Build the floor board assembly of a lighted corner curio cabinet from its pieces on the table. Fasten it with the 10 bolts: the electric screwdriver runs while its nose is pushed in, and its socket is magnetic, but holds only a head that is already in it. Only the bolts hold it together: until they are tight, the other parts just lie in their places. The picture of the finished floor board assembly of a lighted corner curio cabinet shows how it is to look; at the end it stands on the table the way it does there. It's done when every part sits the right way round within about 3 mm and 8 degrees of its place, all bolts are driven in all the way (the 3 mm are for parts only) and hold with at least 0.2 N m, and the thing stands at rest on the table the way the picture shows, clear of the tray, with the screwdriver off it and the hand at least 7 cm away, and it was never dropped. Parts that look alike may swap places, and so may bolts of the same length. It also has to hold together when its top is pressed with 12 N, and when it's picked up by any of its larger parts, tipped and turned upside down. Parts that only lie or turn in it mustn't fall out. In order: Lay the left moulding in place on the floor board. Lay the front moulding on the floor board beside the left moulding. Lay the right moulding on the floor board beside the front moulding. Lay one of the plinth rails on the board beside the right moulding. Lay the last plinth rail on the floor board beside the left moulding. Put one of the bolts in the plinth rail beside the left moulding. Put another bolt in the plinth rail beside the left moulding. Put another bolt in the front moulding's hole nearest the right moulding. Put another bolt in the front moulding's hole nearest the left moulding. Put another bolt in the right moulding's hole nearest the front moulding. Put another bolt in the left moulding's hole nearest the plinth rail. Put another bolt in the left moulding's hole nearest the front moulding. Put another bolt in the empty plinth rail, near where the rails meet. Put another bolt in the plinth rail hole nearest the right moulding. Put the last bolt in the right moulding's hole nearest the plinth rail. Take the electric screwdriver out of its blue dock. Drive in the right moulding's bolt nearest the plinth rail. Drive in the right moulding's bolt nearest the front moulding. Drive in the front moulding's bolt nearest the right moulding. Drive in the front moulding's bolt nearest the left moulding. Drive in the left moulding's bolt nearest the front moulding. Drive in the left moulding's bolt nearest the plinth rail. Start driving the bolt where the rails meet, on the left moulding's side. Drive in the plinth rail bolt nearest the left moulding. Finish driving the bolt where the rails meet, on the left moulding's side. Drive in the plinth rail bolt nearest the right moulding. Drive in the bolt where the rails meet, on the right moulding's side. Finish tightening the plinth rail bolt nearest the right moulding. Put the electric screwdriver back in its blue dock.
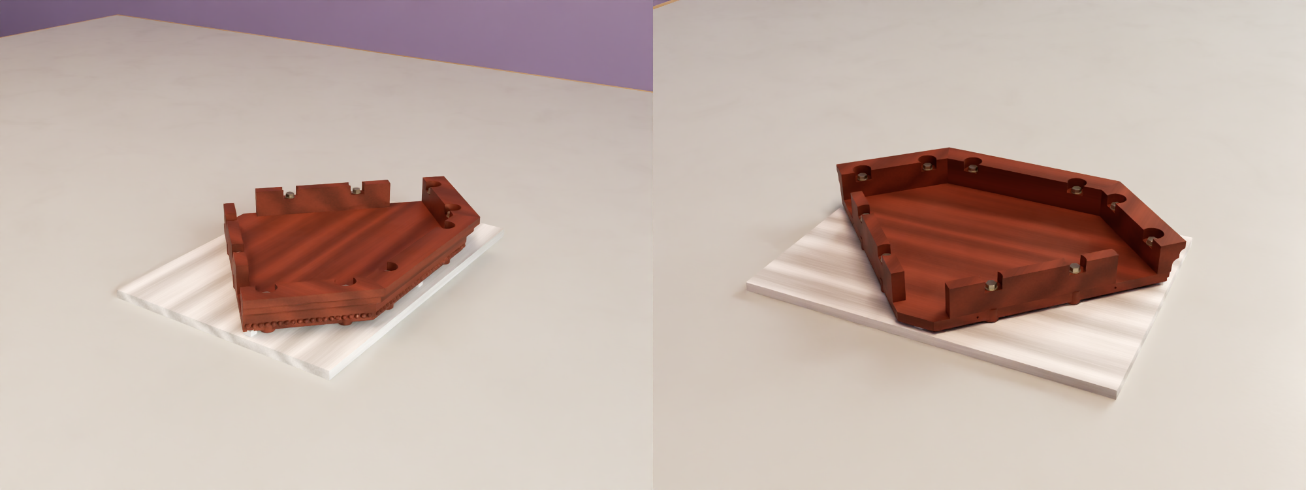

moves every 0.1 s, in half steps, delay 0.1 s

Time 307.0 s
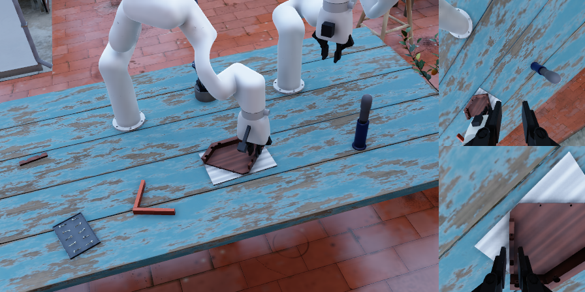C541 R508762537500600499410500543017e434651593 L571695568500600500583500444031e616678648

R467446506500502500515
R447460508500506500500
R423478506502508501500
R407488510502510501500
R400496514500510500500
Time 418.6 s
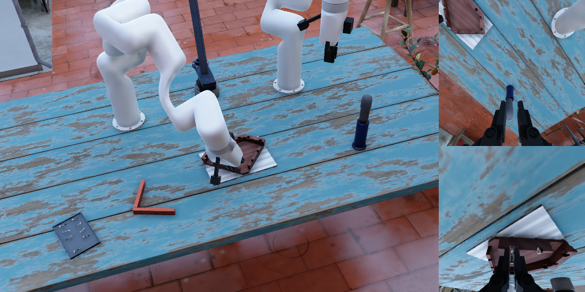C541 R488763522516591538407501537006e420651569 L570695567500600500543500590017e579647673

R500506500
R500506500
R500504500
R500504500
R500504500
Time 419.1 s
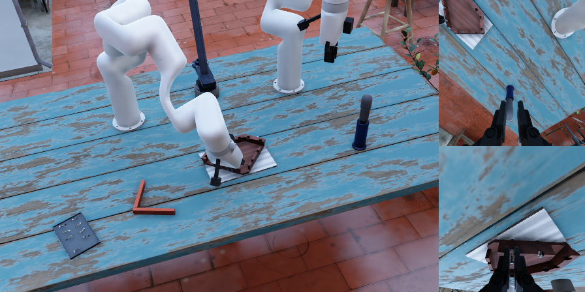C541 R488764522516591537407501537006e421651569 L570695567500600500543500590017e579647673

R499506502
R500506500
R500506500
R500506500
hold
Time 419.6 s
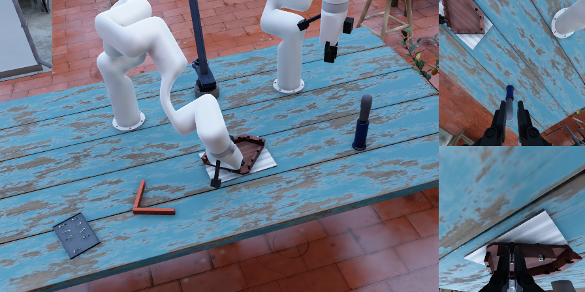C541 R488766522516591538407501537006e421652568 L570695567500600500543500590017e579647673

R500502500
hold
hold
hold
hold
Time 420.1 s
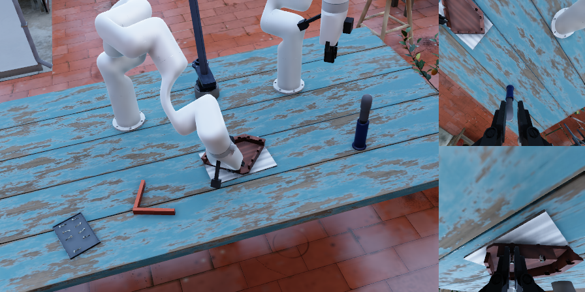C541 R488766522516591537407501537006e421652568 L570695567500600500543500590017e579647673

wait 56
R500500500501500498515
R500500500501500498506
hold
hold
hold
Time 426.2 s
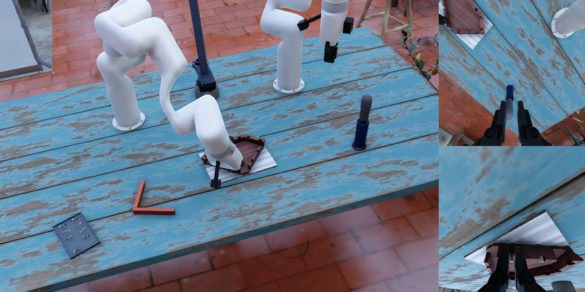C541 R488766522517591538407502537012e421652568 L570695567500600500543500590017e579647673

R500498500
R499494497
R498482495
R495472491497500501500
R486464487494502504500
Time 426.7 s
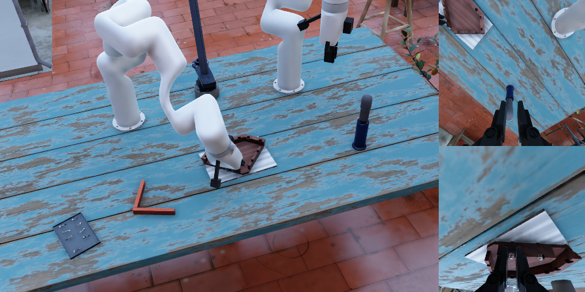C541 R488765521517591538407502537012e421652568 L570695567500600500543500590017e579647673

R470464485491504507500
R447474475485506511500
R427484467478506515500
R412498462474508519500
R407504458471510522500
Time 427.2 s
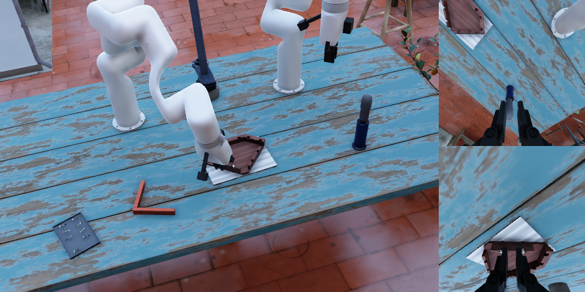C541 R477757516511596526409499541012e415646574 L570695567500600500543500590017e579647673

R402508460471510522500
R403504458471508522500
R403504458469508522500
R403502458468510523500
R399502457468510523500
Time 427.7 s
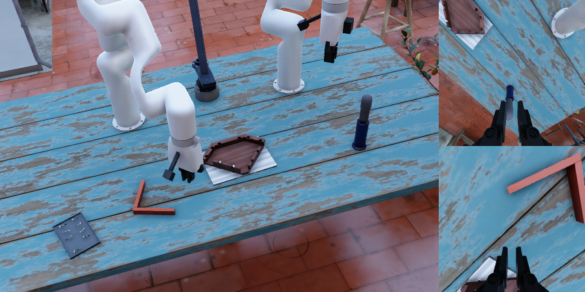C541 R452758505493600500413494549012e408641581 L570695567500600500543500590017e579647673

R401498458469510522500
R398500459469510522500
R404498459469508522500
R404500459468510523500
R403498458468510523500
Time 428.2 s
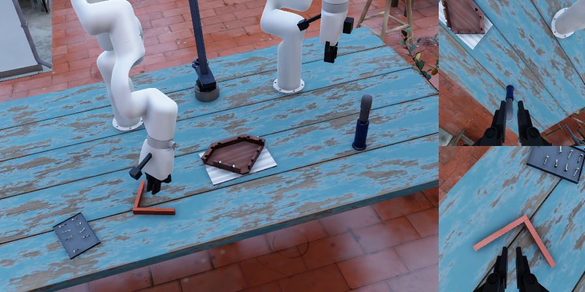C541 R426758494473593475420492559012e403639584 L570695567500600500543500590017e579647673

R402502460471510522500
R399502457471510522500e517508486
R403506456469508522500
R401508456468510523500
R401510456468510523500
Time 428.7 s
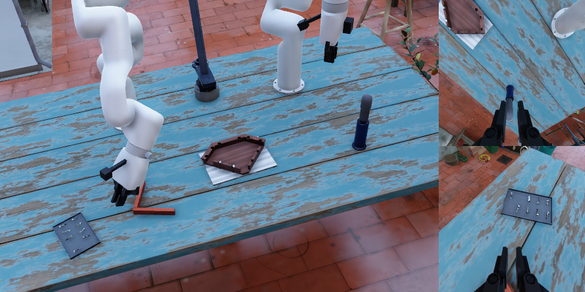C541 R400758483453576455427494568012e406641580 L570695567500600500543500590017e579647673

R410510457469508522500
R421516466475508518500
R439522474481506514500
R462530482487504510500
R480532491493502506500
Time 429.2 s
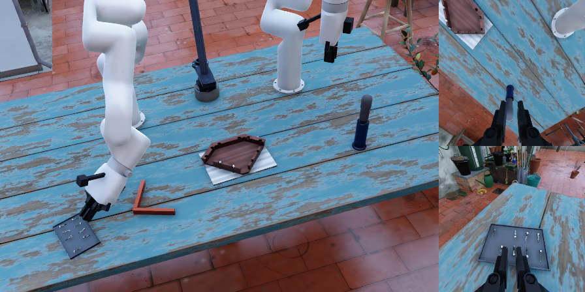C541 R379761475439556445433499574012e416648570 L570695567500600500543500590017e579647673

R495526496497500503500
R494518499
hold
R503502499
hold
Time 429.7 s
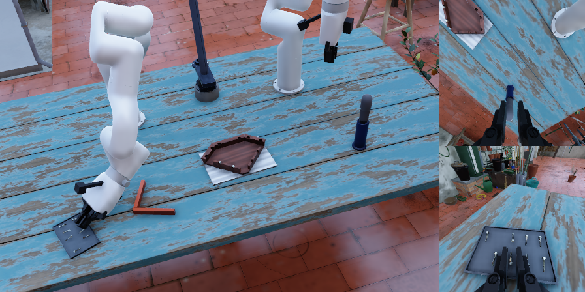C541 R375768473436551443434500575012e420654565 L570695567500600500543500590017e579647673

hold
hold
hold
hold
hold
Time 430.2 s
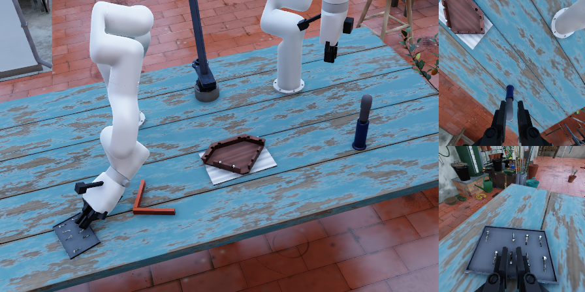C541 R375768473436551443434500575012e420654565 L570695567500600500543500590017e579647673

hold
hold
hold
hold
hold
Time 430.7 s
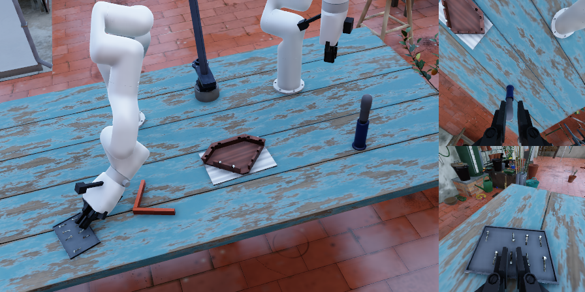C541 R375768473436551443434500575012e420654565 L570695567500600500543500590017e579647673

hold
hold
hold
hold
hold
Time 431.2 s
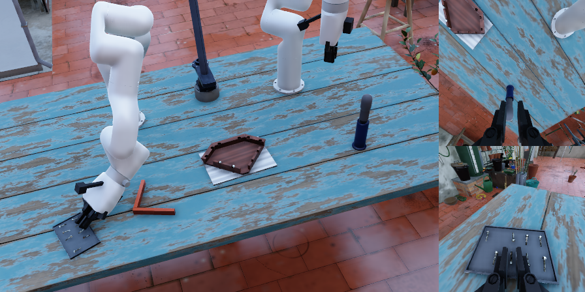C541 R375768473436551443434500575012e420654565 L570695567500600500543500590017e579647673

hold
hold
hold
hold
hold
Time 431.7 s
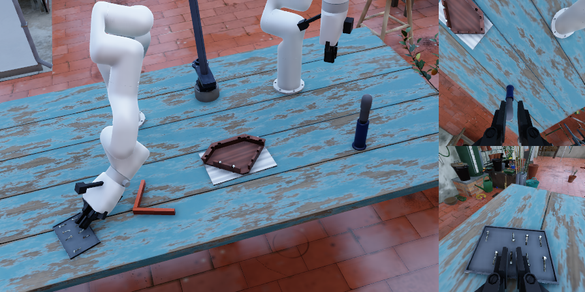C541 R375768473436551443434500575012e420654565 L570695567500600500543500590017e579647673

hold
hold
hold
hold
hold
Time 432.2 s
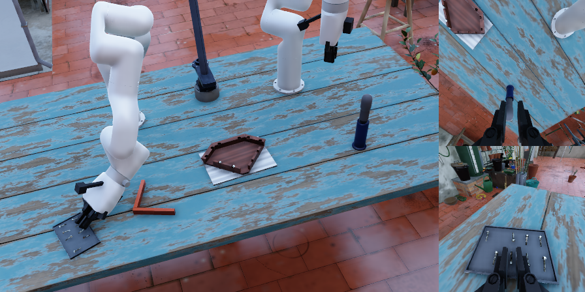C541 R375768473436551443434500575012e420654565 L570695567500600500543500590017e579647673

hold
hold
hold
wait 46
R500502500
R501504498500502500500e510506498
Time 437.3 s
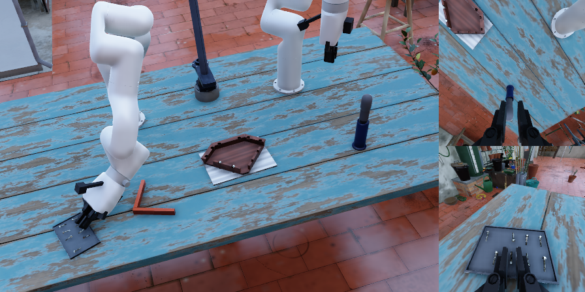C541 R375768473436551443434500575012e420654565 L570695567500600500543500590017e579647673

R501506498
R501508498500502500500
R496508498
R498510499500502500500
R500508500
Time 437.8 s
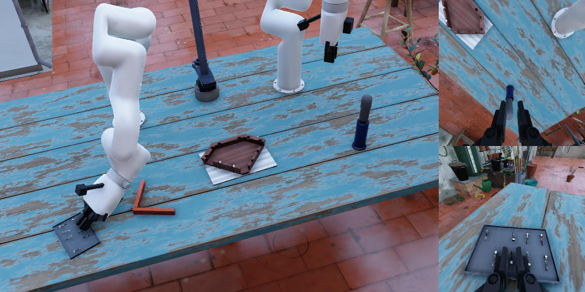C541 R375769472435551444435500576012e422655564 L570695567500600500543500590017e579647673

R500506500
R501504498
hold
R500506500
R501506498
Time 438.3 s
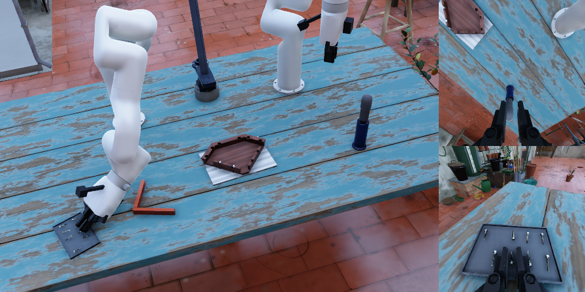C541 R375771472434551444435500576012e423656563 L570695567500600500543500590017e579647673

R500500500
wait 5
R500500500500500500494
R501500498500500500494
R500496500500500500494
R500500500500500500488
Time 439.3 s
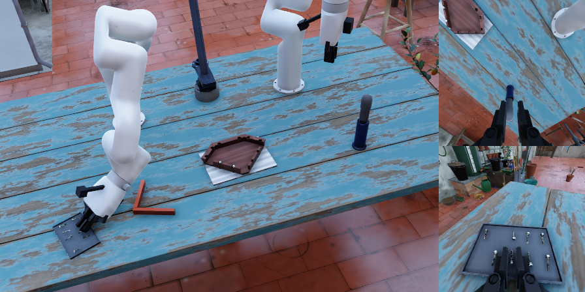C541 R375771472435551444435500576008e423656563 L570695567500600500543500590017e579647673

hold
hold
hold
hold
hold
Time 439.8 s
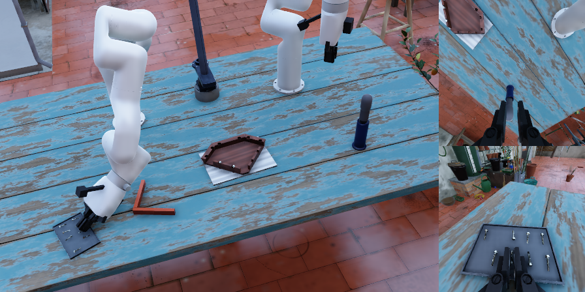C541 R375771472434551444435500576006e423656563 L570695567500600500543500590017e579647673

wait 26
R500496500
R500488500
R502472501
R510462507503498499500
R523458517510494498500
R538462527515492496500
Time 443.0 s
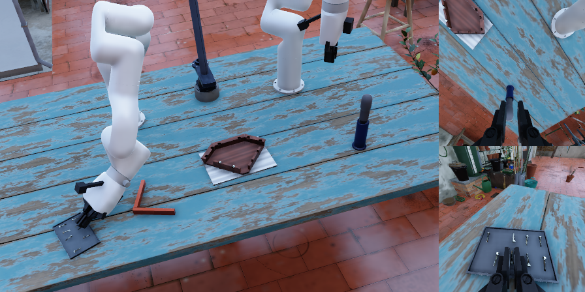C541 R375767472435551444435500576006e420652566 L570695567500600500543500590017e579647673

R559468540522488494500
R576476552527484494500
R584484558529480493500
R584490562532480492500
R585492560532480492500
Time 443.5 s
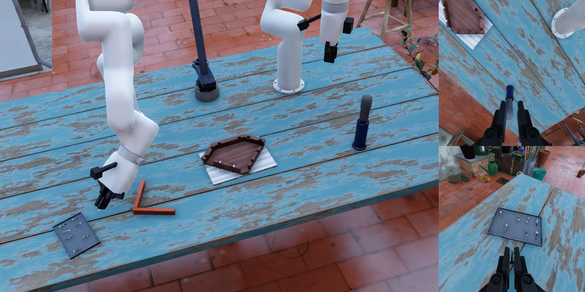C541 R392758484445566448425489565006e407641580 L570695567500600500543500590017e579647673

R591490563532480492500
R589488562532482492500
R590490560532480492500
R591496561532480492500
R588500564531482494500
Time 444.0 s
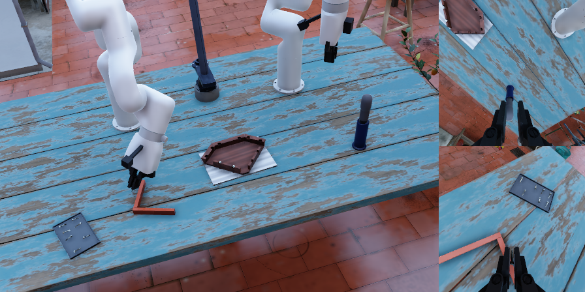C541 R416755500460583460413479545006e397637590 L570695567500600500543500590017e579647673

R591500563532480492500
R591498561532480492500
R591496561533480490500
R590496560532482492500
R588498559532480492500
